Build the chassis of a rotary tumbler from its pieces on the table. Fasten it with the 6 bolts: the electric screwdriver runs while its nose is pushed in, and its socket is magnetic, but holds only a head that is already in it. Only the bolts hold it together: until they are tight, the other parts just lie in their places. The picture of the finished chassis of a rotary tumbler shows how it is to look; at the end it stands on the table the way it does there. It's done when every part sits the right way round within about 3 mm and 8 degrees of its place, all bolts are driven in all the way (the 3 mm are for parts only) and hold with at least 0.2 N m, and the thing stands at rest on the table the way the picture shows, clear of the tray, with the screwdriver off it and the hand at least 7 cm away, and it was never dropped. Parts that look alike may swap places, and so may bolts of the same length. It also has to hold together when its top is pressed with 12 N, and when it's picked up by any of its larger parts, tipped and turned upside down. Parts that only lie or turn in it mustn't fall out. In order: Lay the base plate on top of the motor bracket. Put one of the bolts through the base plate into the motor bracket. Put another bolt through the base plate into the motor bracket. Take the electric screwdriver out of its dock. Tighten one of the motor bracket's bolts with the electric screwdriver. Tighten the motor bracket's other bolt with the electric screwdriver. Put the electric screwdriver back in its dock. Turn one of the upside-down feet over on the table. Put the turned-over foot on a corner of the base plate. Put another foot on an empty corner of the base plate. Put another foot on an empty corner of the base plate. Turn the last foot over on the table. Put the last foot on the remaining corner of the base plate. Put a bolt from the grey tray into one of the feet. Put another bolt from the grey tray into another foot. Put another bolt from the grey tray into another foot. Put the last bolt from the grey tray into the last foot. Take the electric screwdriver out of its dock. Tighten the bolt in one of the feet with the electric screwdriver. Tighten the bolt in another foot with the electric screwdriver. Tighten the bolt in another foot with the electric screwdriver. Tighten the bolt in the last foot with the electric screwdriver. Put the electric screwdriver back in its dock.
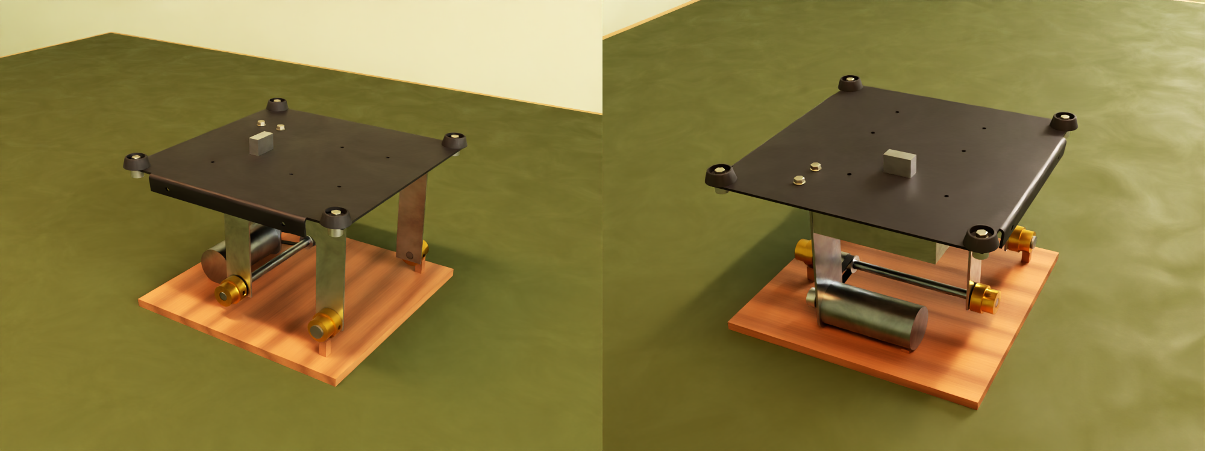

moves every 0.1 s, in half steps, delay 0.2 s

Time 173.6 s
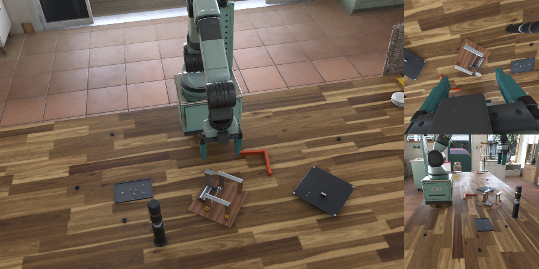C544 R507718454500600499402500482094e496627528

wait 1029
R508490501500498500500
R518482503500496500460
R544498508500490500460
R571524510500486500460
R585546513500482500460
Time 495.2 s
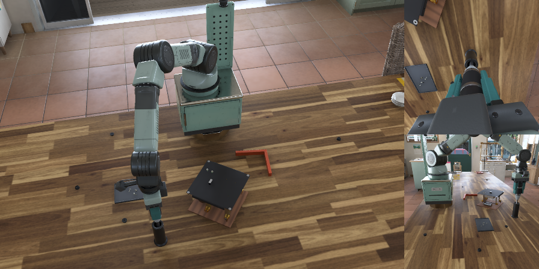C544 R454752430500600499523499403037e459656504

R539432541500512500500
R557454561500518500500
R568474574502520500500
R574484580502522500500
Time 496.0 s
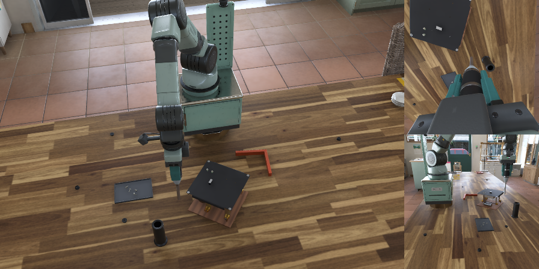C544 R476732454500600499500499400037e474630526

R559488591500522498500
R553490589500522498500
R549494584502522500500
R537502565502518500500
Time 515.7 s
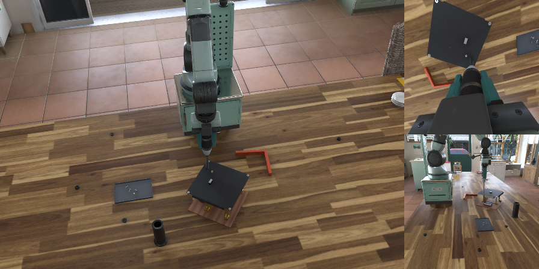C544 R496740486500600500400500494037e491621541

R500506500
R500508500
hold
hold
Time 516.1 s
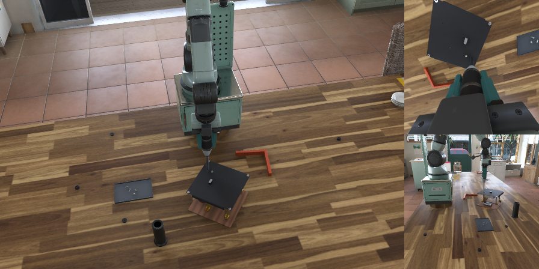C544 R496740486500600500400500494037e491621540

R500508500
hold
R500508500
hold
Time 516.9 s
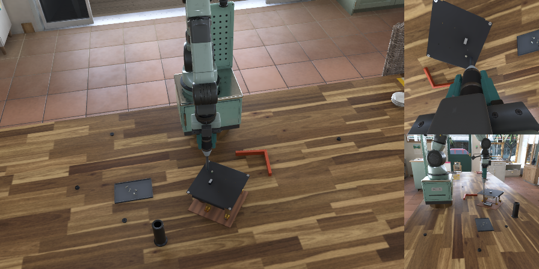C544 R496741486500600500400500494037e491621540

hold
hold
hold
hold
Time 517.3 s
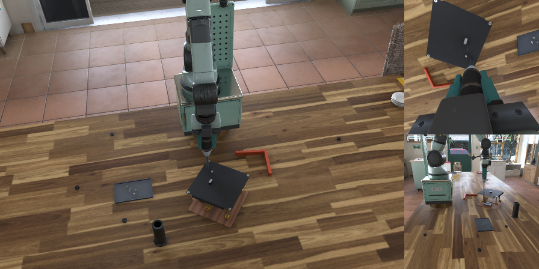C544 R496741486500600500400500494037e491621540

R500508500
hold
hold
hold
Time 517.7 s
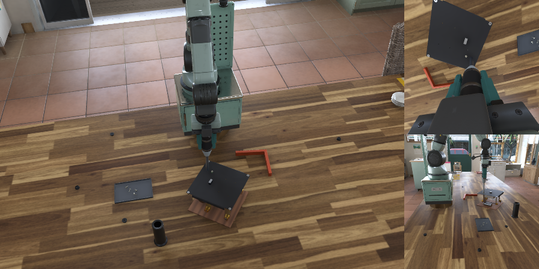C544 R496741486500600500400500494037e491621540

R500508500
hold
R500508500
hold
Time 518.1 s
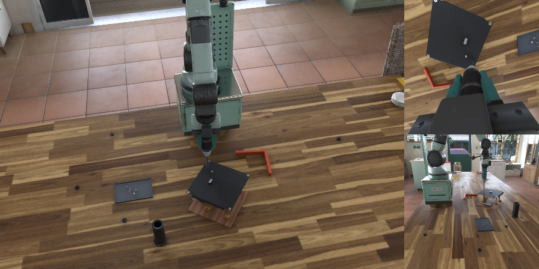C544 R496741486500600500400500494037e491621540

R500510500
hold
R500508500
hold
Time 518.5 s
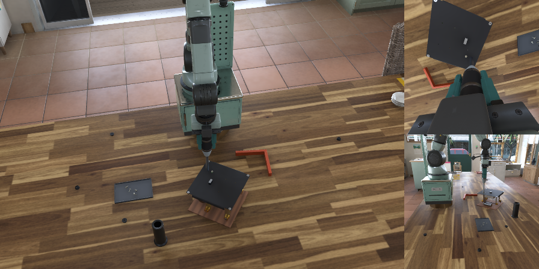C544 R496741486500600500400500494037e491621539

hold
R500508500
hold
R500508500
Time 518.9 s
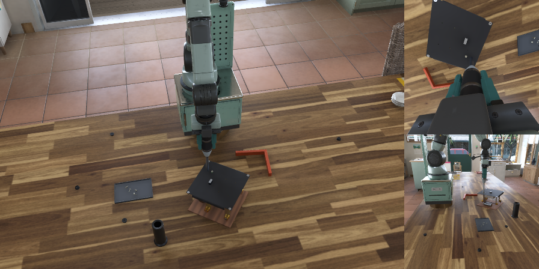C544 R496741486500600500400500494037e491621539

hold
R500510500
hold
R500508500
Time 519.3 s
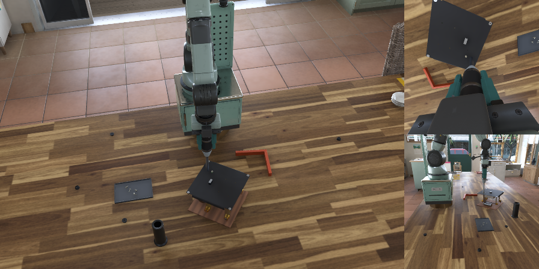C544 R496741486500600500400500494037e491621539

hold
hold
hold
hold
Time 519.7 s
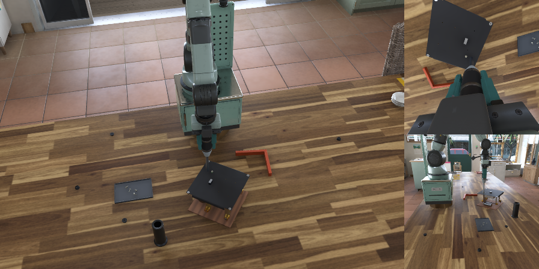C544 R496741486500600500400500493037e491621539

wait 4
Re510502495
hold
hold
hold
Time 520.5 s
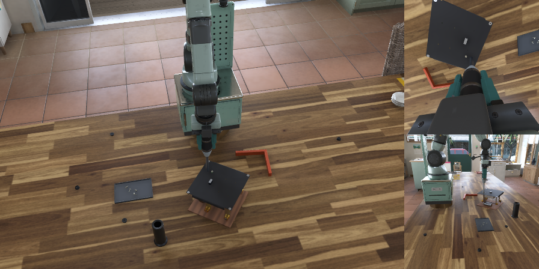C544 R496741486500600500400500494037e493621539

hold
hold
hold
hold
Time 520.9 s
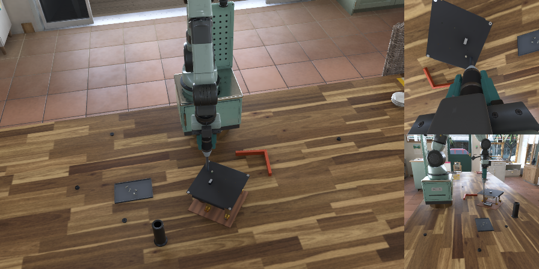C544 R496741486500600500400500494037e493621539

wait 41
R500506500
R500494500
R502476500
R508458497
R515446491
R519460490
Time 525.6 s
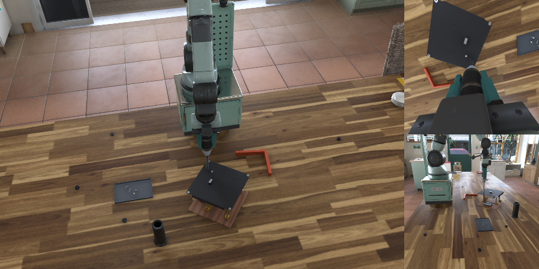C544 R497738486500600500400500494037e493620543

R521480490
R512492495
hold
hold
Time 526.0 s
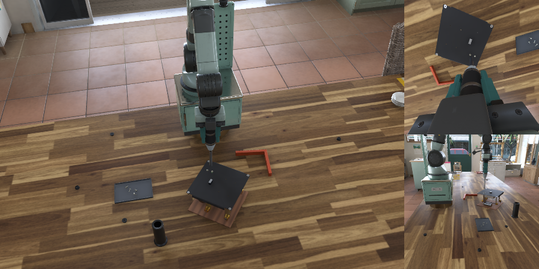C544 R501731484500600500400500494037e493619545

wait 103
R500502500498506500500
R500508500498516500500
R500510498500520500500
R500510498500522500500
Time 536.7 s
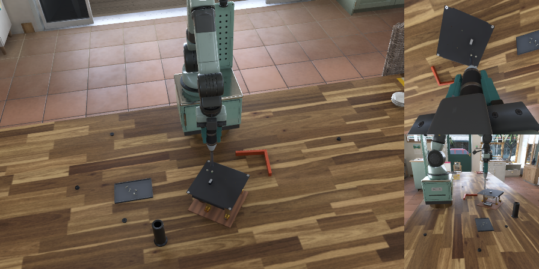C544 R500732484500600499400500497037e494619545

R500510500500520500500
R500510502500516500500
R500512500500510500500
R500512500500506500500
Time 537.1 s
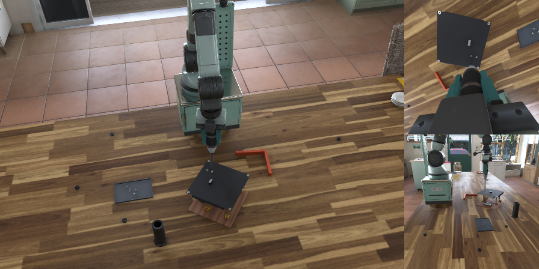C544 R500735483500600499401500513037e494620543

R500510500
R500508500
R500506500
R500504500
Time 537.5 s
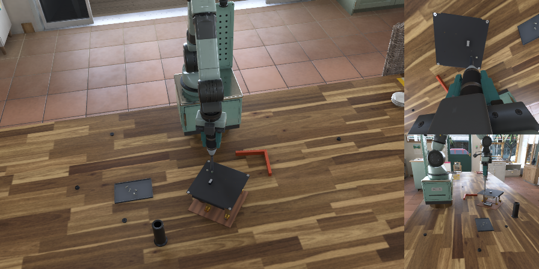C544 R500738483500600499401501517037e495621541

R500502500
R500502500
hold
R498500500
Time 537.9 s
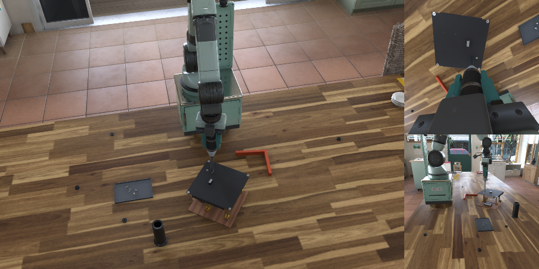C544 R500739483500600499401500516037e495621540

hold
R500498500
hold
hold
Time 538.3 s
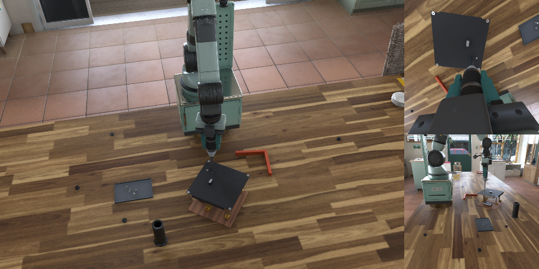C544 R500739484500600499401501516037e495621540

hold
hold
hold
hold
hold
R500500500
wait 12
R500502498
R500506498
R500508500
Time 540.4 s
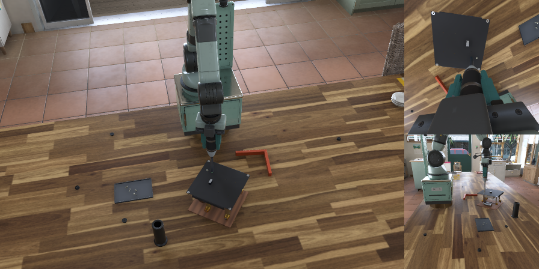C544 R500739484500600499401500516037e495621540

hold
R500506500
hold
R500508500
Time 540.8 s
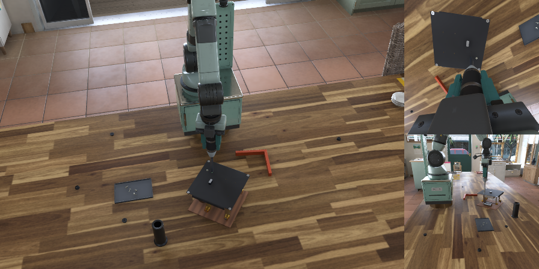C544 R500740484500600499401500516037e495621539

hold
R500508500
R500508500
hold
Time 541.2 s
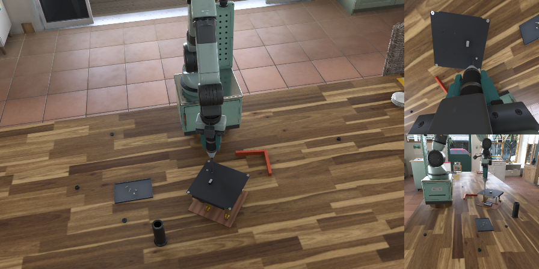C544 R500740484500600499401500516037e495621539

R500508500
hold
hold
R500508500
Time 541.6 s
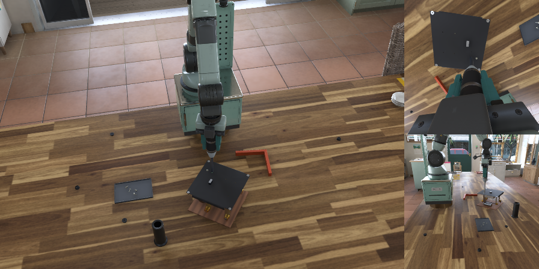C544 R500741484500600500401500516037e495621539

hold
hold
hold
hold
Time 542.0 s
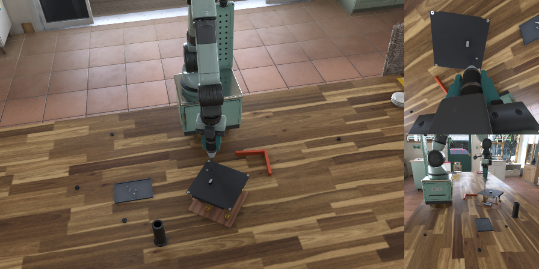C544 R500741484500600500401500516037e495621539

hold
hold
R500508500
R500510500
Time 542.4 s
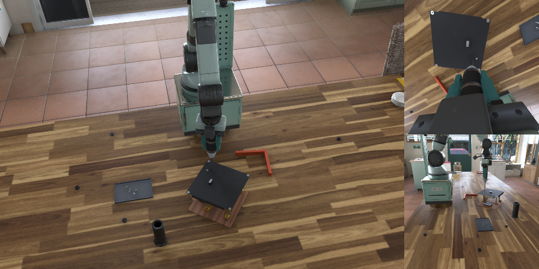C544 R500741484500600500401500516037e495621539

hold
hold
R500508500
hold
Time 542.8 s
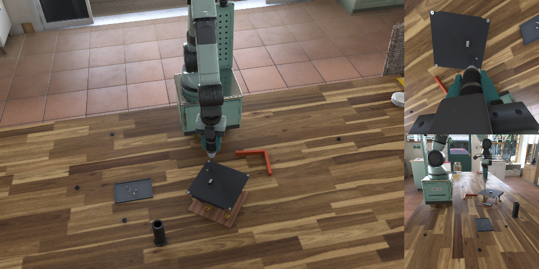C544 R500741484500600500401500516037e495622538

R500508500
R500510500
hold
hold
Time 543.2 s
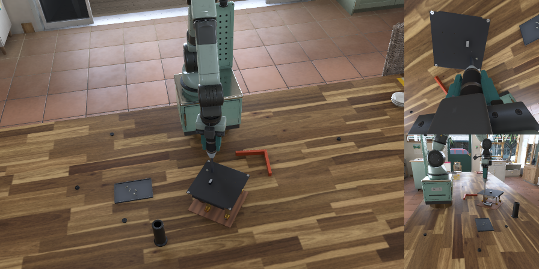C544 R500741484500600500401500516037e495622538

hold
hold
hold
hold
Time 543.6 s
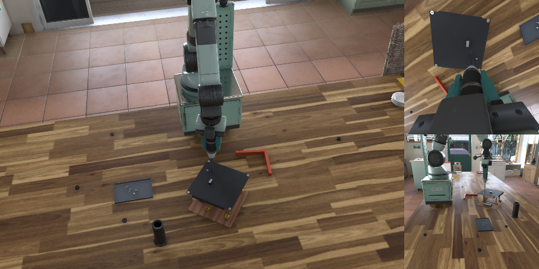C544 R500741484500600500401500516037e495622538

hold
hold
hold
R500510500
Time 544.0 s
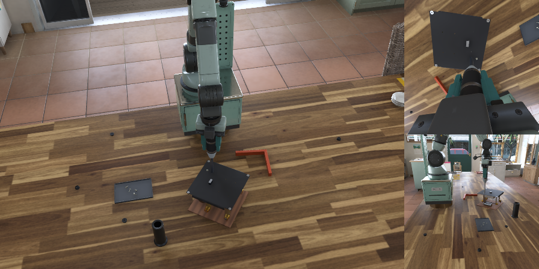C544 R500741484500600500401500516037e495622538

hold
hold
R500508500
hold
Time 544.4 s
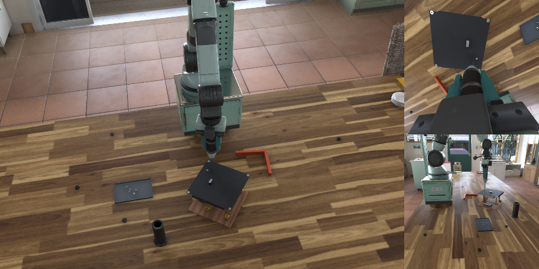C544 R500741484500600500401500516037e495622538

hold
R500510500
hold
hold
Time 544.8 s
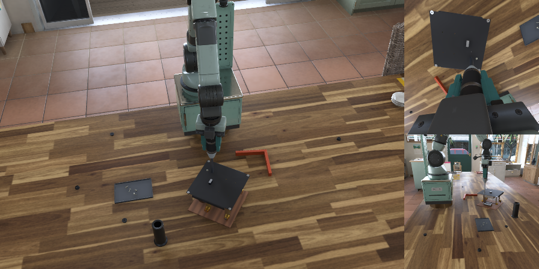C544 R500741483500600500401500516037e495622538

hold
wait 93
R500506500
R500492500
R496476496498502500500
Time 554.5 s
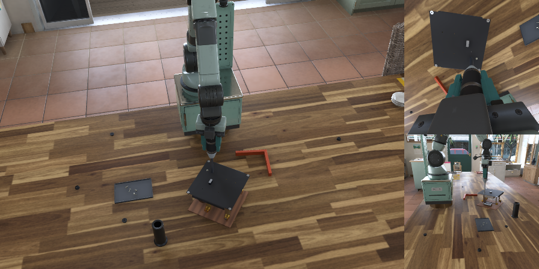C544 R500741483500600500401500516037e495622538

R486466481498506500500
R473460458498510500500
R461472437500516500500
R450486420500520500500
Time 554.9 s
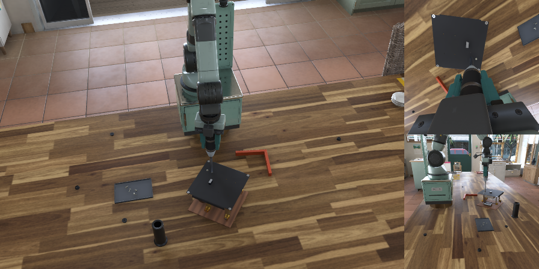C544 R498736480500600499402501519037e494621540

R443496413500522500500
R443498415500522500500
R441498417500522502500
R436498420498522502500
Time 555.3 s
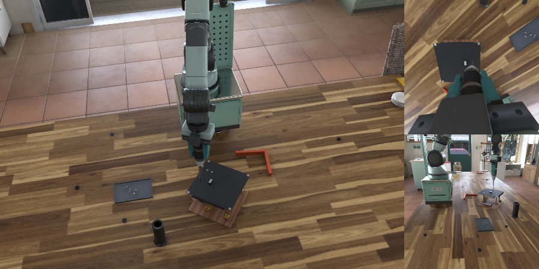C544 R487734463500600499406501534037e491627527

R434498424498520500500
R428496426498522500500
R424498429500522500500
R427502434500520500500
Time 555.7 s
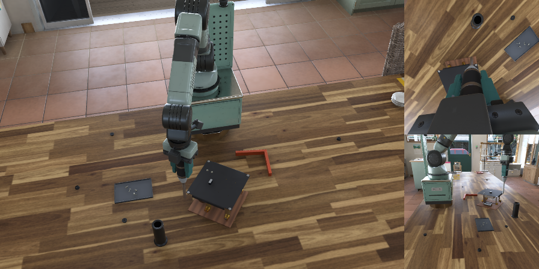C544 R473733446500600499413500549037e486636515

R431510438498518500500
R442518449498516500500
R464526469
R483526485500504502500
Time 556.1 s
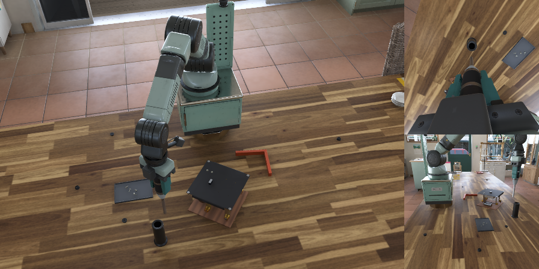C544 R457735432500600499421501561037e479647504

R496514496
hold
hold
hold
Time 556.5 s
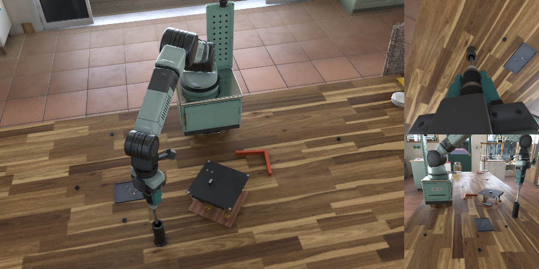C544 R454740429499600499423500564037e478651502

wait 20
R500512500
R500530502500500498500
R502550502
R502564502
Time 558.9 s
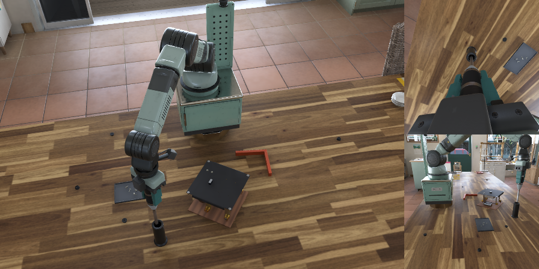C544 R454742429500600499423500564037e478652501

R500566502
R500562502
R500552500
R498538500
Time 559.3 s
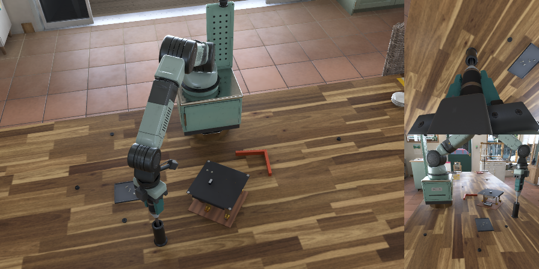C544 R454755430500600499423501564037e477658497

R498526500
R500520500
R500514500
R500510500
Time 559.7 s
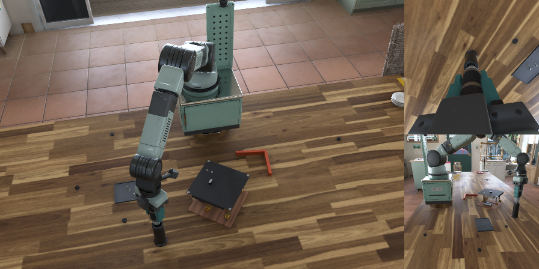C544 R454764430500600499423501564037e476661495

R500506500
R500504500
R500502500
R500502500
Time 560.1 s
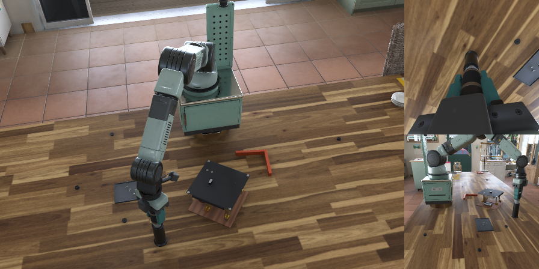C544 R454766429500600499423501564037e476662495

hold
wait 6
R500502502502500500517
hold
hold
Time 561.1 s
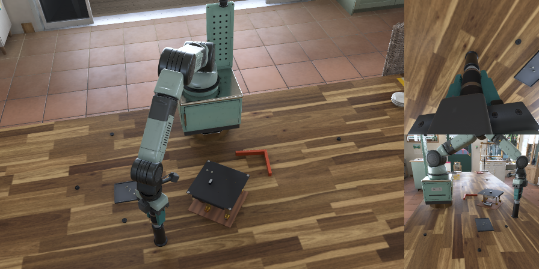C544 R454767429500600499423501564037e476663494

hold
hold
hold
hold
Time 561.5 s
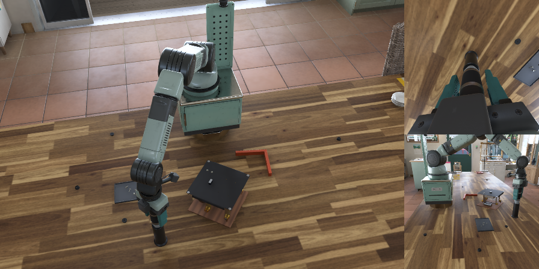C544 R454767430500600500423501564054e476663494

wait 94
R500500500
R500488500
R500470500
R498444500
R498426500
R500412498
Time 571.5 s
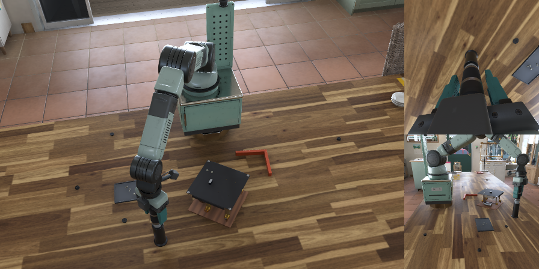C544 R454760430500600500423501564054e476659496

R500410500
R494412503500508498500
R485418509502520498476
R470454518506540495500
